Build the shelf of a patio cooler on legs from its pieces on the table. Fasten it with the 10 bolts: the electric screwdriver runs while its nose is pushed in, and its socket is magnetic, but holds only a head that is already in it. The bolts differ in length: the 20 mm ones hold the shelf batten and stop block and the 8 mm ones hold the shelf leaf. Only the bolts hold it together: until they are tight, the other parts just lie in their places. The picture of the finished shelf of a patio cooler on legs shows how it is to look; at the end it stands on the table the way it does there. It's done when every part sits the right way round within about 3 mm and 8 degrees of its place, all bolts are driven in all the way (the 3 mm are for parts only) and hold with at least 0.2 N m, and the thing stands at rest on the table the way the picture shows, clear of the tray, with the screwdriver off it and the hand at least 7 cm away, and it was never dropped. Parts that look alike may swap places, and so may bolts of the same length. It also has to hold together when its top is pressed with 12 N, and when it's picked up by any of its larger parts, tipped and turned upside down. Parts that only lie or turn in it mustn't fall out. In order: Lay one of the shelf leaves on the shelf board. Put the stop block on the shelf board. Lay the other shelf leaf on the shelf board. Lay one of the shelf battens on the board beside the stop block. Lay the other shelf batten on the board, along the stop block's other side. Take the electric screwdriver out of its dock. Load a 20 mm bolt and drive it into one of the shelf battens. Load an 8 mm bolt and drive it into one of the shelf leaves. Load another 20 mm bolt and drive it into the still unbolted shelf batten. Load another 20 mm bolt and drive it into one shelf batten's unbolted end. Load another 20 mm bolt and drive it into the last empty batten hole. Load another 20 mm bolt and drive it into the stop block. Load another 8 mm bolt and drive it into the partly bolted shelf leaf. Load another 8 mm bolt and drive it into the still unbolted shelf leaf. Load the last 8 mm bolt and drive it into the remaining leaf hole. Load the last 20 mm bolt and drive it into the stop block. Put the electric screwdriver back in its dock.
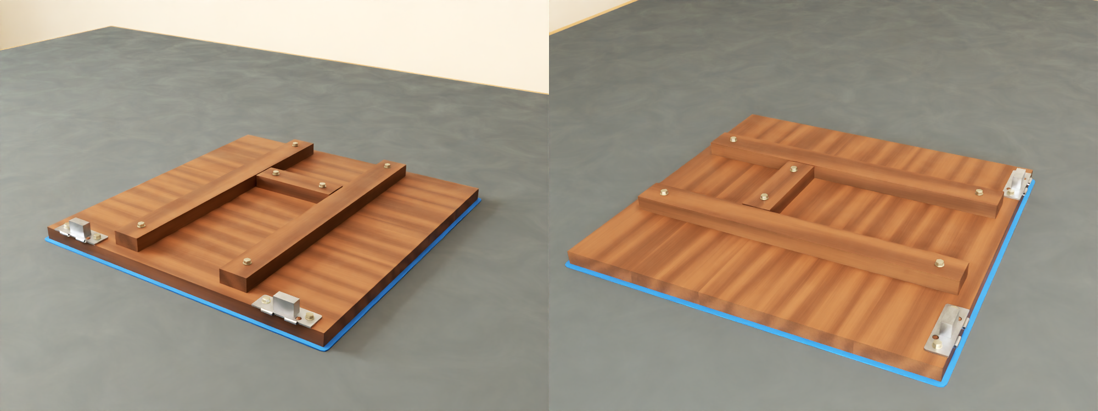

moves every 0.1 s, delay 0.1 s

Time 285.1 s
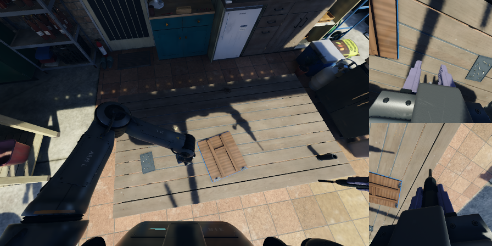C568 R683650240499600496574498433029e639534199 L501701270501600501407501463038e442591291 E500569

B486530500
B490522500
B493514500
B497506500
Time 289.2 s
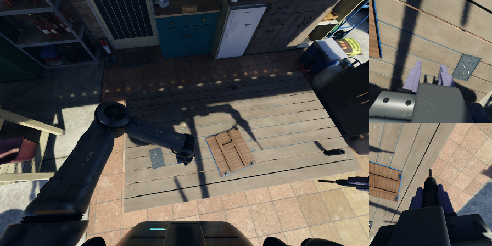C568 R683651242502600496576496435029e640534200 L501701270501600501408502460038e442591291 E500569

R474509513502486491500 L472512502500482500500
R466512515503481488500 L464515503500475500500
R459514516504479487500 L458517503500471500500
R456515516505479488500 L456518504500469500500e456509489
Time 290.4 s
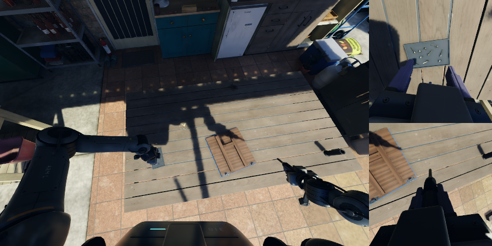C568 R628671256535585539592462501028e644544202 L450723276499600502508502400070e394602272 E500569

R468509505506490496500 L487506502500491499500
R470509504505490497500 L490505501500493499500
R471509503505491497500 L494503501500496500500
R470509503506491497500 L498501501
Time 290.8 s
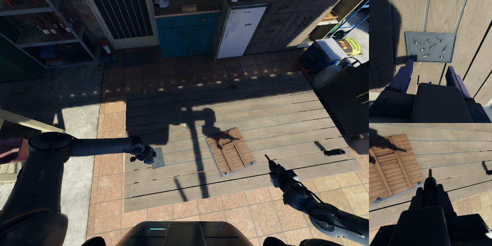C568 R614676257533580550589457511029e646561206 L445725277499600502519502402070e390602269 E500569

R466510503507490497500
R462511504507489496500
R459513504507489496500
R457513504508489497500
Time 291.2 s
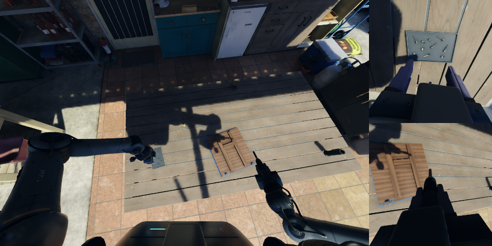C568 R600680258528574561585452520029e646579210 L445725277499600502519502402070e390602269 E500569

R457513502508489497500e481555496
R459512501507490498500e480546488
R457514501507490498500e479542481
R452515501508488498500e475541476
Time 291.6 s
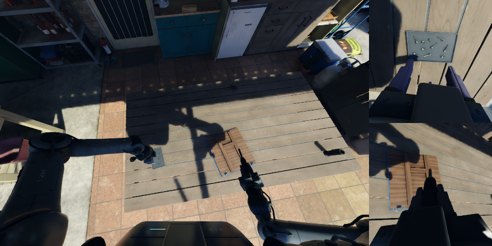C568 R579688259519565574579445528029e635609206 L445726277499600502519502402070e391603269 E500569

R448515499508488499500e472538473
R447516499508488500500e471534471
R447516498508488500500e469529470
R447515496508488500500e468524470
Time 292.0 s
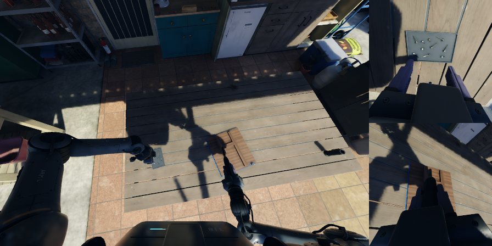C568 R556695258505555583572440535029e622624193 L445725277499600502519502402070e390602269 E500569

R448515495507488501500
R449516496507488501500
R449515497507489501500
R448515496507489501500
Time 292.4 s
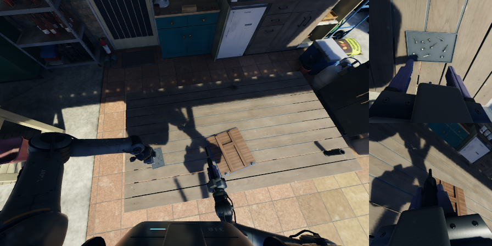C568 R534703257490546588566437540029e608634188 L445725277499600502519502402070e390602269 E500569

R451514495507489502500
R455513496506491502500
R464511497504493501500
R474507498503494501500
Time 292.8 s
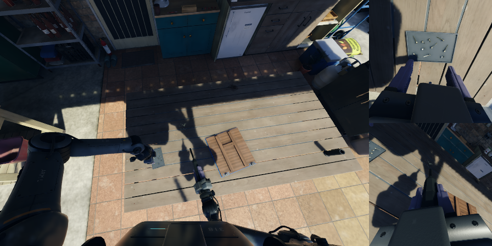C568 R514709255477537590562434543029e596641189 L445725277499600502519502402070e390602269 E500569

R488503499
R497501499
hold
R500499500
hold
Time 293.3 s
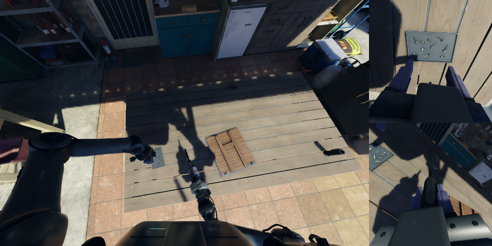C568 R511710255474536590561434544029e594642189 L445725277499600502519502402070e390602269 E500569

R500499500501500500500
hold
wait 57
L500501499500500500460
L504505496500503500460
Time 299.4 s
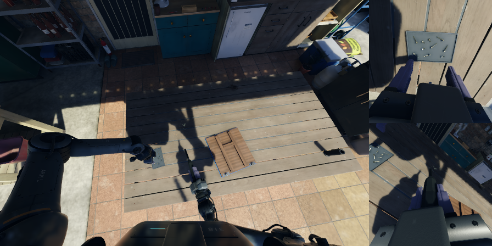C568 R511710254474536590561434544029e594642189 L445725277499600502519502402070e390602269 E500569

L509510491500506500460e510507504
L514517485500509500460
L516522481500511500460e514522495
L515524482500510500500
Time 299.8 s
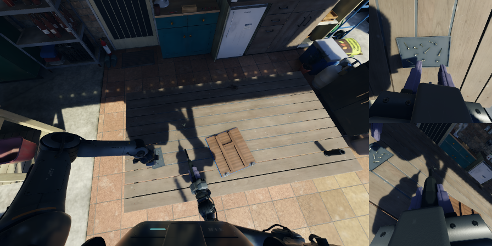C568 R511710255474536590561434544029e594642189 L449731272500600502508502400030e394606270 E500569

L513525485500509500500
L509520493
L504515497
L500508499500501500500
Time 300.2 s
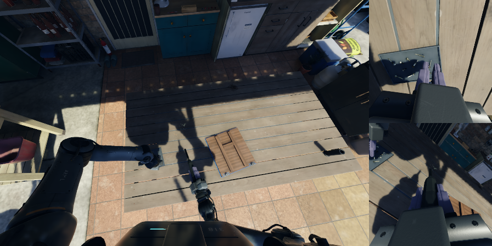C568 R511710254474536590561434544029e594642189 L454742267500600502498501400011e402616268 E500569

hold
hold
hold
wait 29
L500504500
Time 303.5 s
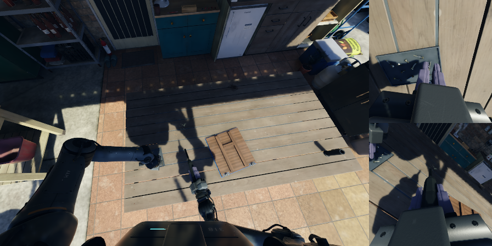C568 R511710254474536590561434544029e594642189 L454742266500600502497501400011e402616268 E500569

L500510500
L500513500
L500512500
L500507500
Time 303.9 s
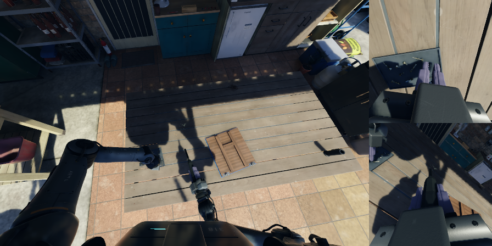C568 R511710254474536590561434544029e594642189 L454746266500600501497501400011e404618267 E500569

L500503500
hold
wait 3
L500501500
L500502500
